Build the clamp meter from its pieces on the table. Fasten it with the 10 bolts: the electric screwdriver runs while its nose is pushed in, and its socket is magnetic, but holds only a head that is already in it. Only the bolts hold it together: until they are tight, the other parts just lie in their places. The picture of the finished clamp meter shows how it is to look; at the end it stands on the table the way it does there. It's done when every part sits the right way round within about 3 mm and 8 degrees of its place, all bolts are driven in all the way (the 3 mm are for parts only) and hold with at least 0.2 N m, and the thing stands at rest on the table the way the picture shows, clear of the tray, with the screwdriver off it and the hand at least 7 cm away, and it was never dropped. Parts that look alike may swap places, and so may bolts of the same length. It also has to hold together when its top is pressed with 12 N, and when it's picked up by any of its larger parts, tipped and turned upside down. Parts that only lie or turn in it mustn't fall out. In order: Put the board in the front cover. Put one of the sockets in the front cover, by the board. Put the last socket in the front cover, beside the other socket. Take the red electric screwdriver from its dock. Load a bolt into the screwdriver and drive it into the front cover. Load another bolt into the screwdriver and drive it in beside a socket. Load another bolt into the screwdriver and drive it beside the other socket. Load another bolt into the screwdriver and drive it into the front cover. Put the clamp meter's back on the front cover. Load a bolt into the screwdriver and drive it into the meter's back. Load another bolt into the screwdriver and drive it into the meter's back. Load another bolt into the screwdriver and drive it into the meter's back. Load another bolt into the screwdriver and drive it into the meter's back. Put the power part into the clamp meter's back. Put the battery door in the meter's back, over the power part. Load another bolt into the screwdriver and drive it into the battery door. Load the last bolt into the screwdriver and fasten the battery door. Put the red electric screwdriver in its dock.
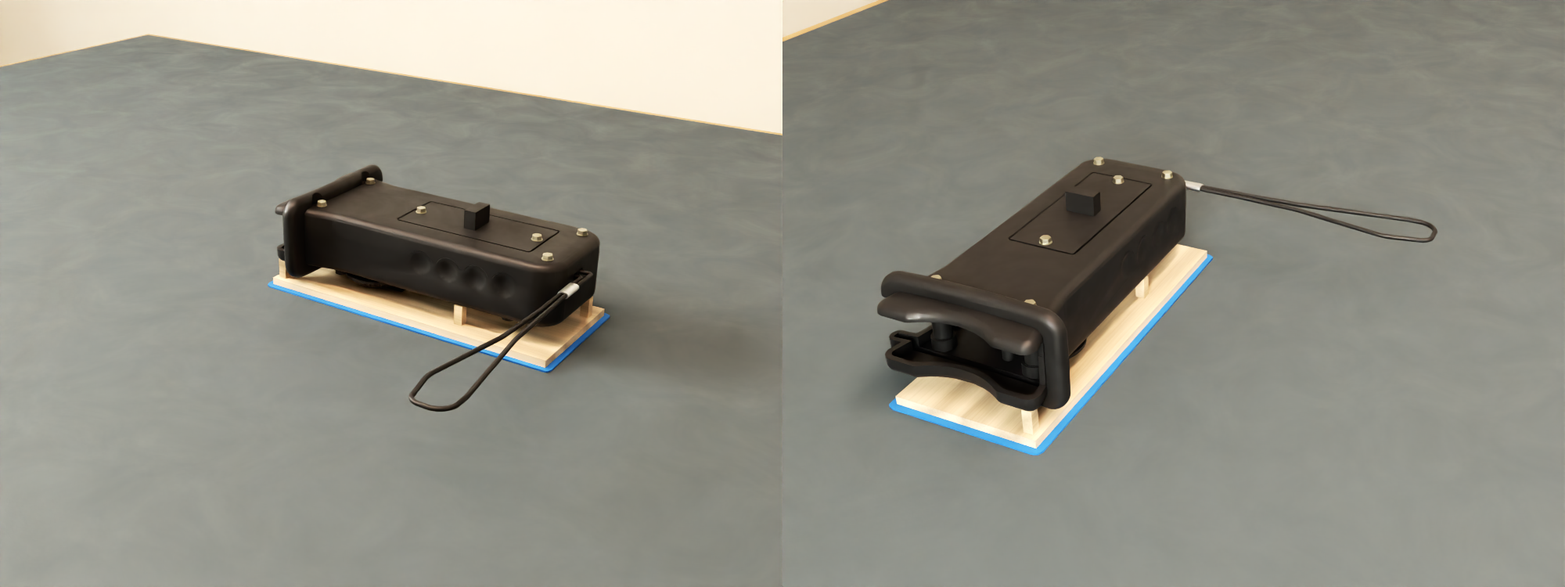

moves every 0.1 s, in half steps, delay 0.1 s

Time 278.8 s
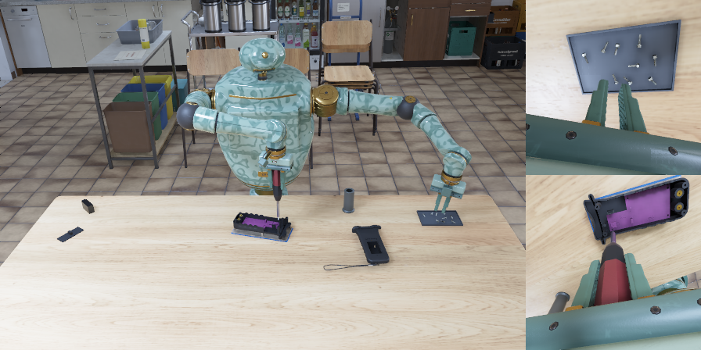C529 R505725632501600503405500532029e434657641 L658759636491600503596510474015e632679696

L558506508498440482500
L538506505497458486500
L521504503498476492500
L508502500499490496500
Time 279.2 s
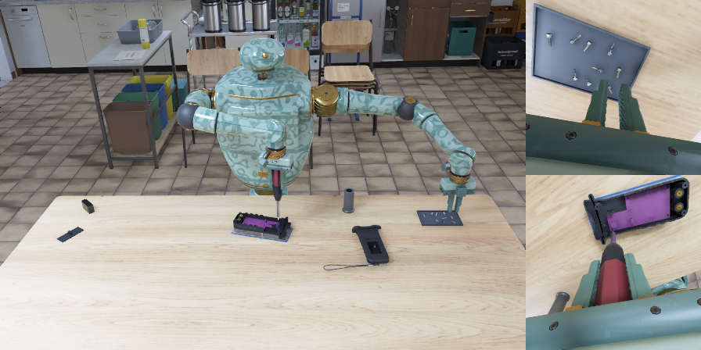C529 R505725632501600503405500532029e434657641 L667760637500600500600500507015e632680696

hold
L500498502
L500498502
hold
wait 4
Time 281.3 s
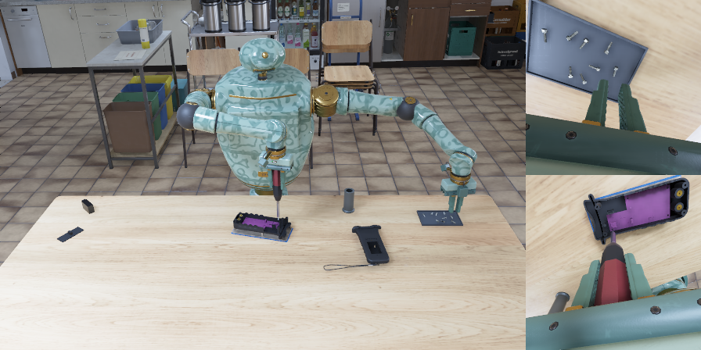C529 R505725632501600503405500532029e434657641 L667760637500600500600500508015e632680696

hold
hold
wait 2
R500500500
R498502500
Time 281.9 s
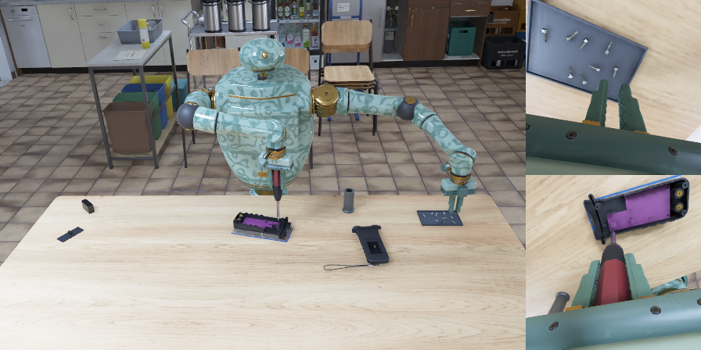C529 R505725632501600503405500532029e434657641 L667760637500600500600500508015e632680696

R498504500
R498506500
R500506500
R500504500
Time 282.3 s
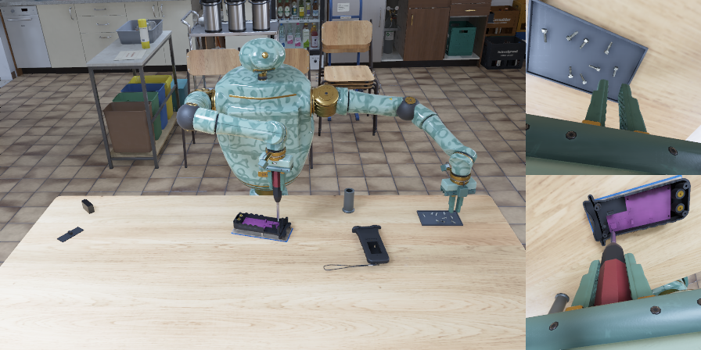C529 R504727632501600503405500532029e434658641 L667760637500600500600500508015e632680696

R500504500
R500504502
R500504502
R500498500
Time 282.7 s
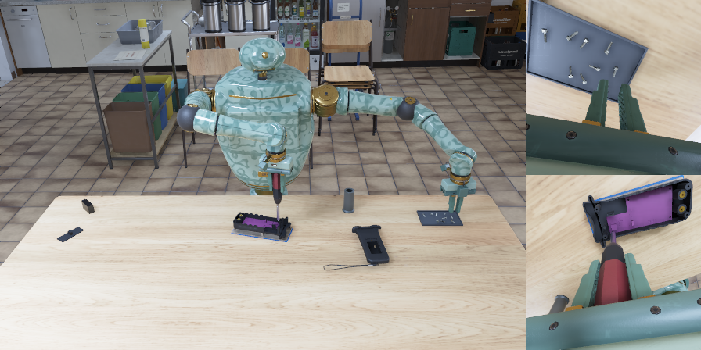C529 R505728632500600503405500532029e434659641 L667760637500600500600500508015e632680696

hold
hold
R499498502
hold
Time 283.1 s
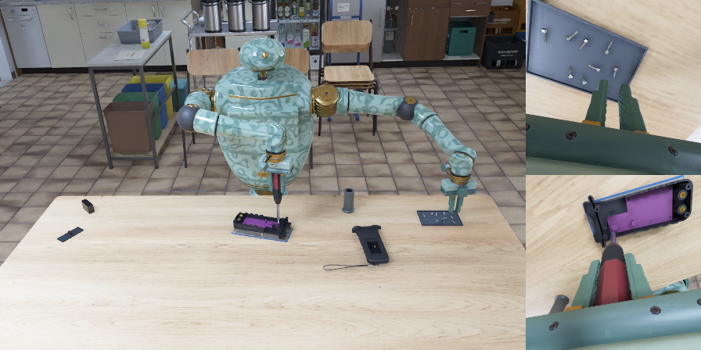C529 R505728632501600503405500532029e434659641 L667760637500600500600500508015e632680696

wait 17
R500498502
R501498504
R501498506
R501498506500500500500
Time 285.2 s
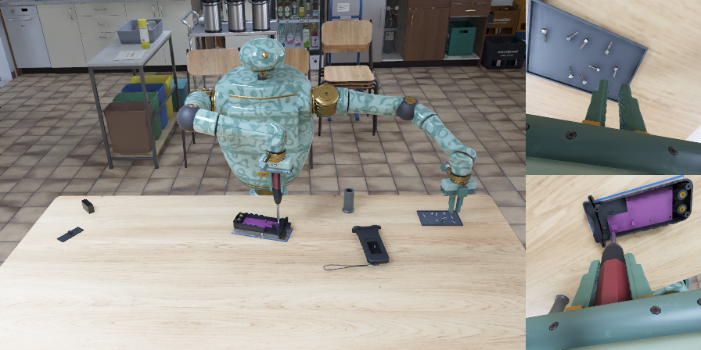C529 R505728632501600502405500532029e434659641 L667760637500600500600500508015e632680696

R499498502
hold
R498498499
R497498497
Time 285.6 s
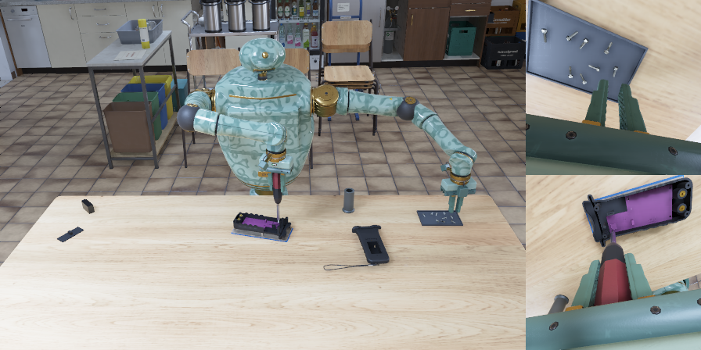C529 R505728632501600502405500532029e434659641 L667760637500600500600500508015e632680696

hold
R502498500
hold
R503500503
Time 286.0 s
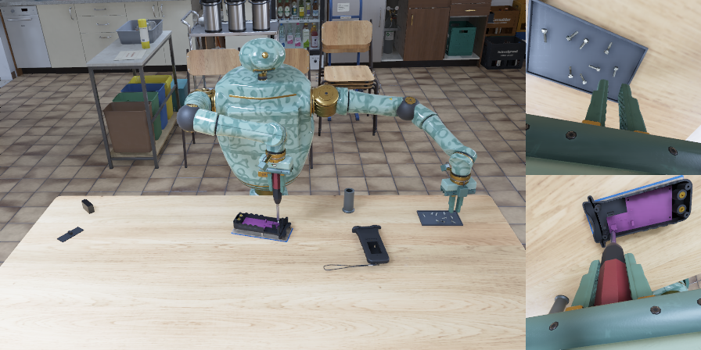C529 R505728632500600503405500532029e434659641 L667760637500600500600500508015e632680696

hold
R501500504
R499502502
hold
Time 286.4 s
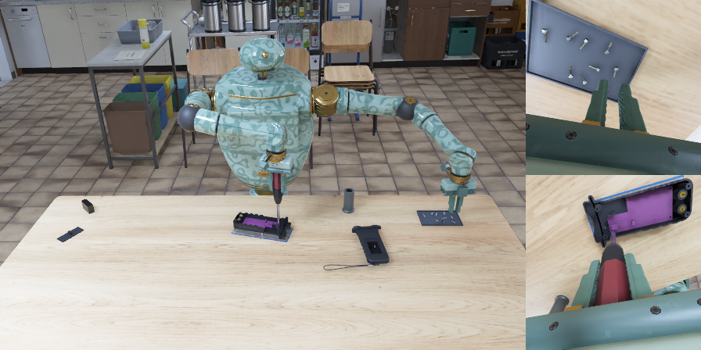C529 R505728632500600502405500532029e434659641 L667760637500600500600500508015e632680696

R500498500500500500500
hold
hold
R498498500
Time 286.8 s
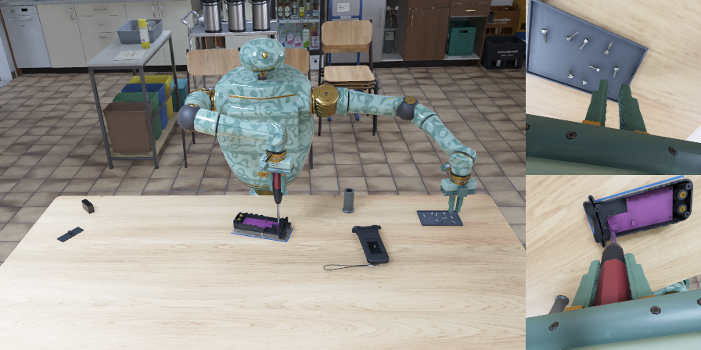C529 R505728632500600502405499532029e434658641 L667760637500600500600500508015e632680696

hold
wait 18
R500498502
R499500504
hold
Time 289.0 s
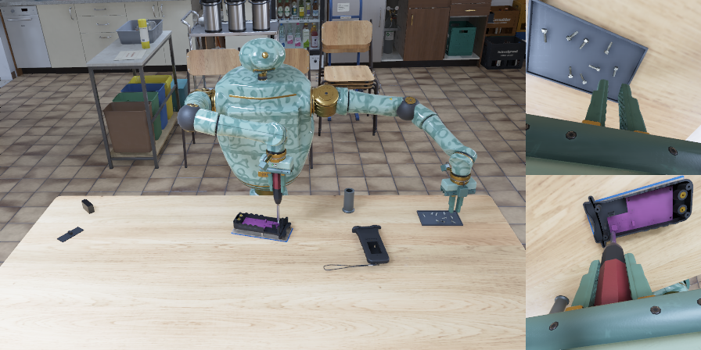C529 R505728632500600502405500532029e434659641 L667760637500600500600500508015e632680696

R497498503502500500500
R496496501
R498496499
R497498497
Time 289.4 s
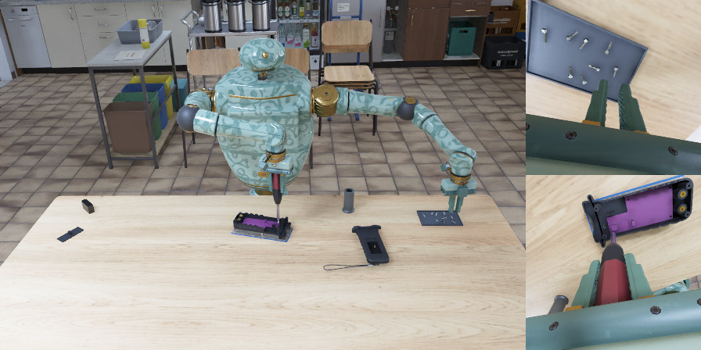C529 R504728632501600503405500532029e433659641 L667760637500600500600500508015e632680696

R500498498
R502496500
R503496503
hold
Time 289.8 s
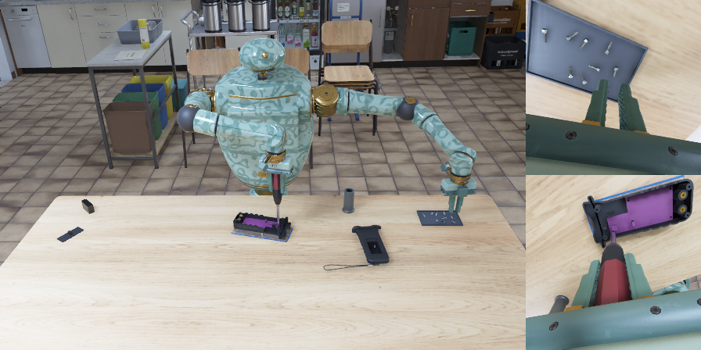C529 R505728632501600503405500532029e434659640 L667760637500600500600500508015e632680696

R501498504
R499500502
hold
R498500500
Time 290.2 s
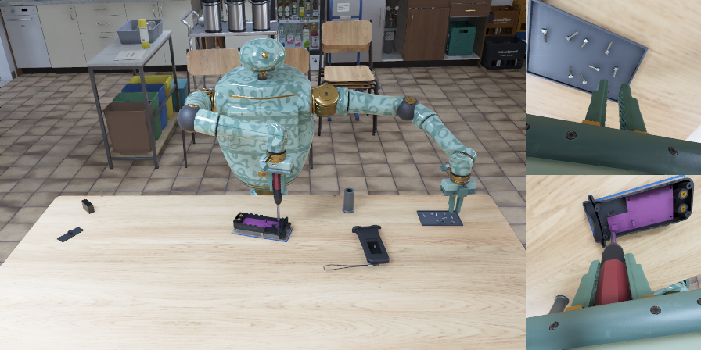C529 R505728632500600503405500532029e434659640 L667760637500600500600500508015e632680696

R498500500
R498502499
R498504500
R498504500
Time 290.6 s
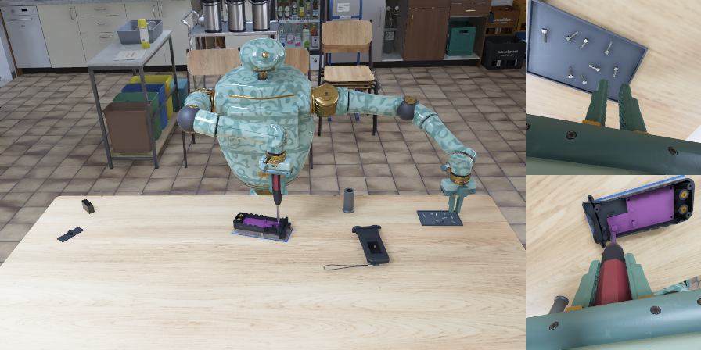C529 R505729632501600503405500532029e434660640 L667760637500600500600500508015e632680696

hold
hold
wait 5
R500502502
R500504502
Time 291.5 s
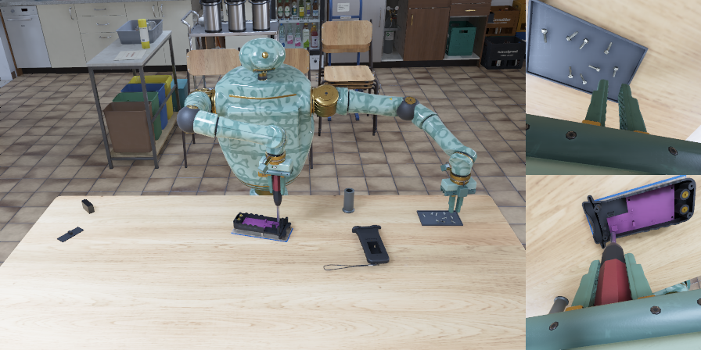C529 R504730632501600503405500532029e434660640 L667760637500600500600500508015e632680696

R498504500
R498504500
hold
hold
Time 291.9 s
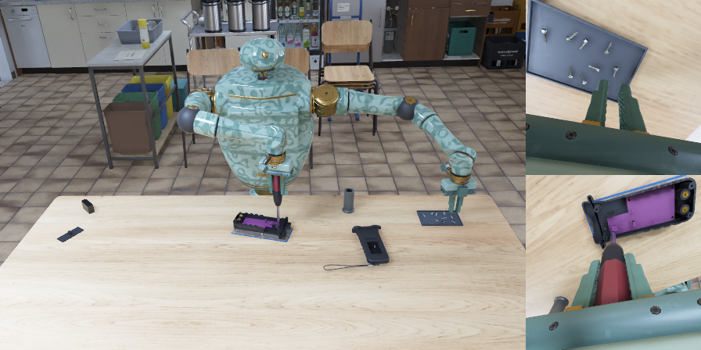C529 R505730632501600503405500532029e434660640 L667760637500600500600500508015e632680696

hold
R498506500
hold
hold
R500506500
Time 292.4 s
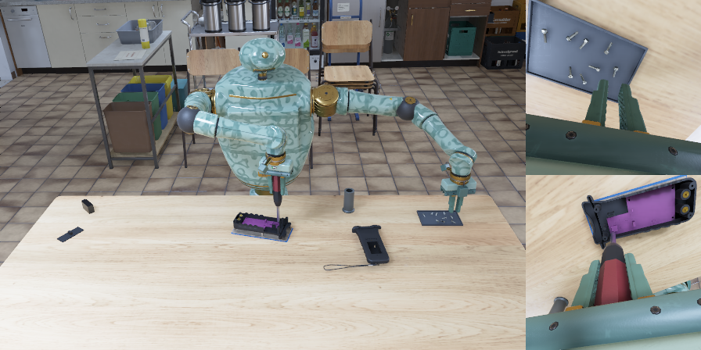C529 R504730632501600503405500532029e434660640 L667760637500600500600500508015e632680696

hold
R499506502
R499508502
hold
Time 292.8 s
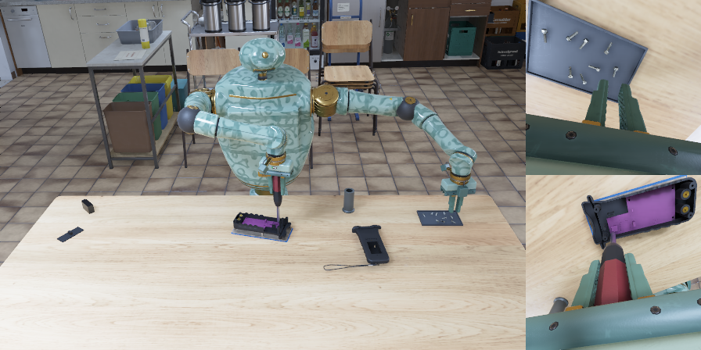C529 R505731632501600502405500532029e434660640 L667760637500600500600500508015e632680696

hold
hold
R498506500
hold
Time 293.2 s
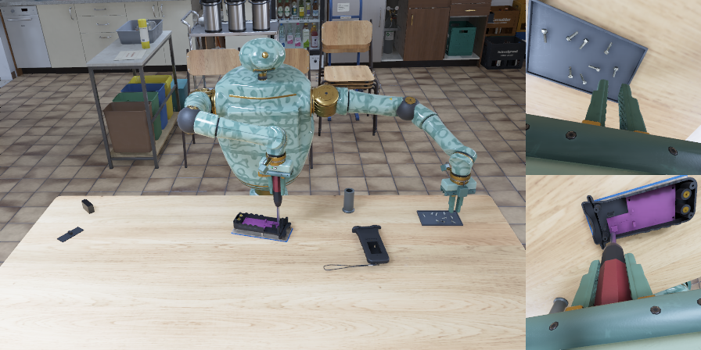C529 R505731632501600502405500532029e434661640 L667760637500600500600500508015e632680696

R498508500
hold
hold
hold
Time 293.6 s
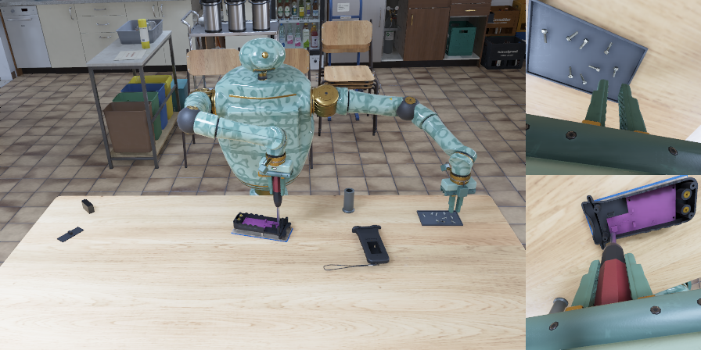C529 R505731632501600503405500532029e434661640 L667760637500600500600500508015e632680696

hold
R500508500
hold
hold
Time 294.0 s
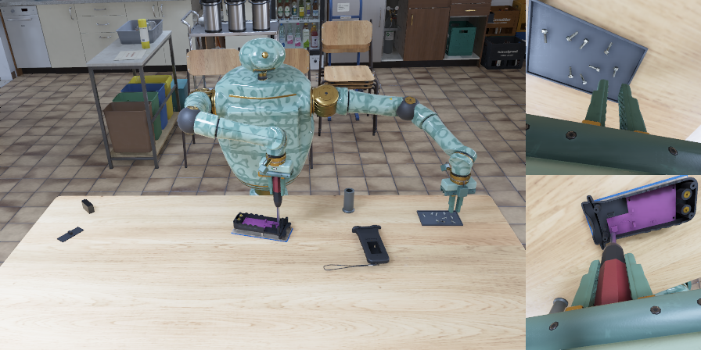C529 R505731632501600503405500532029e434661640 L667760637500600500600500508015e632680696

hold
R498508500
hold
hold
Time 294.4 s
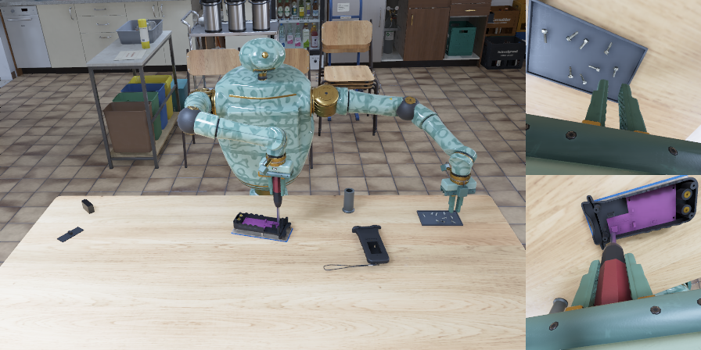C529 R505731632501600503405500532029e434661640 L667760637500600500600500508015e632680696

hold
hold
R499508502
hold
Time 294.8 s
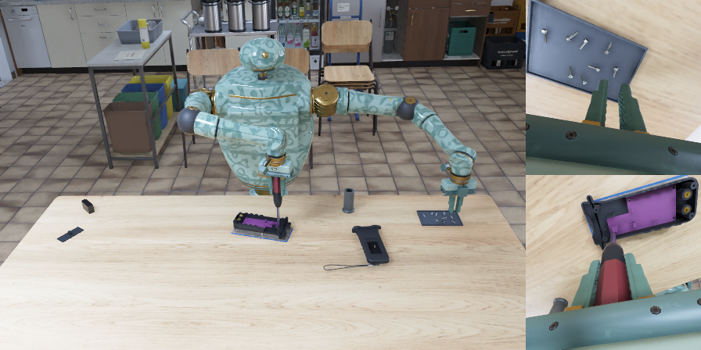C529 R505731632501600503405500532029e434661640 L667760637500600500600500508015e632680696

hold
hold
R498508500
hold
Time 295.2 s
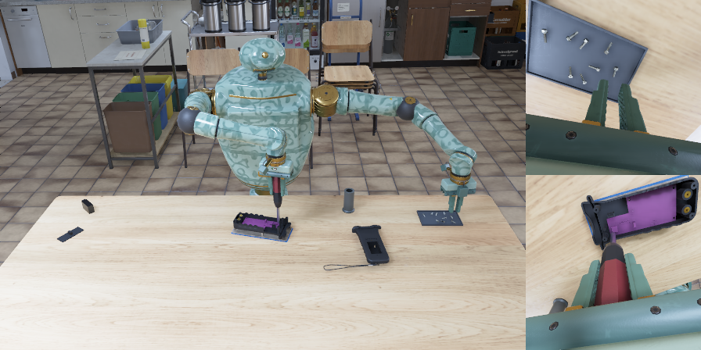C529 R505732632501600502405500532029e434661640 L667760637500600500600500508015e632680696

hold
hold
hold
R500508500
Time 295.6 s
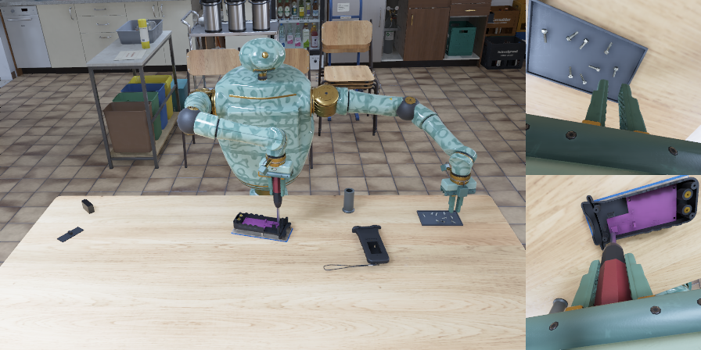C529 R505732632501600503405500532029e434661640 L667760637500600500600500508015e632680696

hold
hold
R498508500
hold
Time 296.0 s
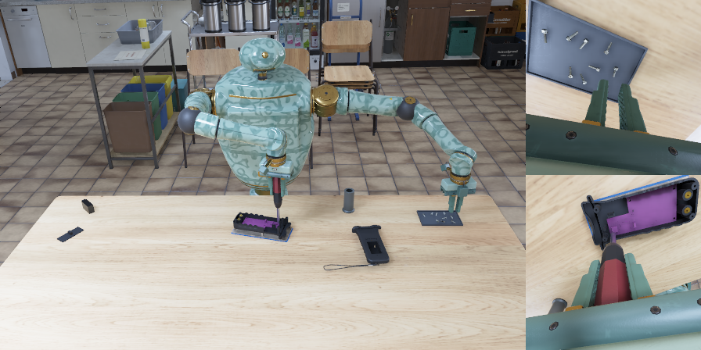C529 R505732632501600503405500532029e434661640 L667760637500600500600500508015e632680696

hold
hold
hold
hold
L500500500500500500495
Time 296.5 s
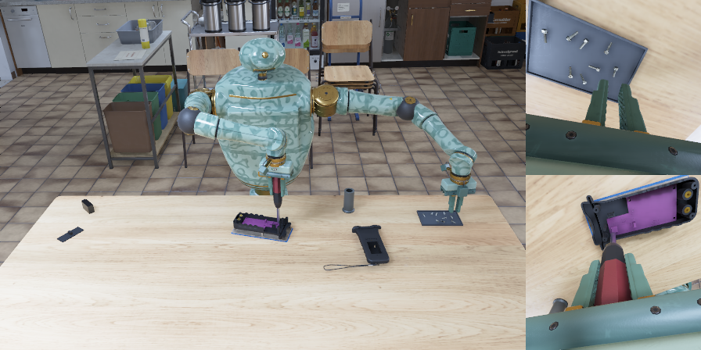C529 R505732632501600503405500532029e434661640 L667760637500600500600500508015e632680696

R498504500499496502500 L500504500
R498500500499492502500 L498510500500502500500
R496498501500492500500 L499520502
R496496501500492500500 L499530504500502500500
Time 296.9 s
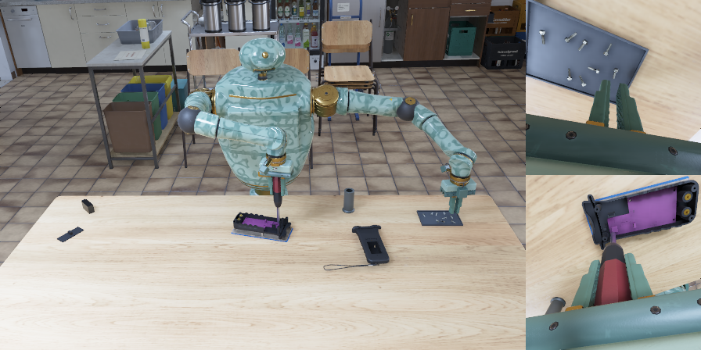C529 R504731632501600502404500528029e434661640 L667763637500600500600500507010e632681695

R498494500 L497532505
R500488502 L499526504
L500516502
L499508502
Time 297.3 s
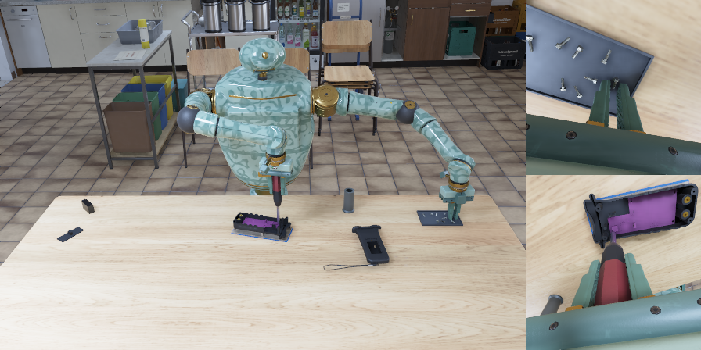C529 R504730632501600502404500526029e434659640 L667769638500600500600500507010e631683693

R498496500
hold
hold
L500502500500500500490
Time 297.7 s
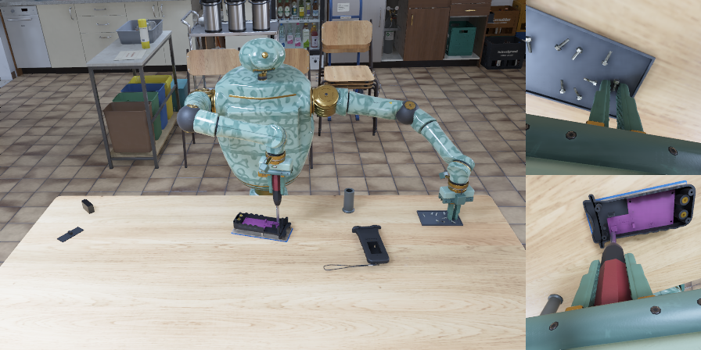C529 R504729632501600502403500526029e434659640 L667769638500600500600500507010e631683693

hold
hold
hold
hold
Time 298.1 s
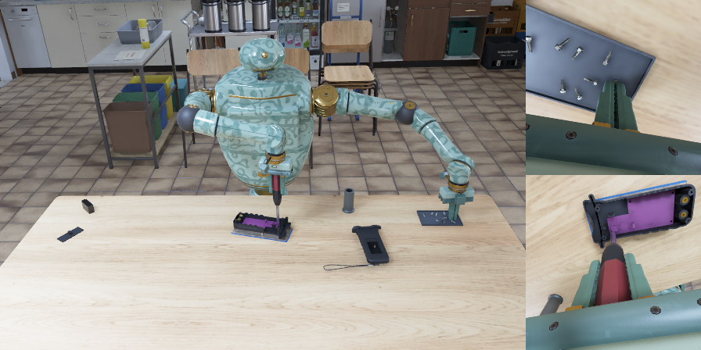C529 R504729632501600502403500526029e434659640 L667769638500600500600500507002e631683693

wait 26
L500500502
L500496502
L500488502500502500500
L496472501500506500500
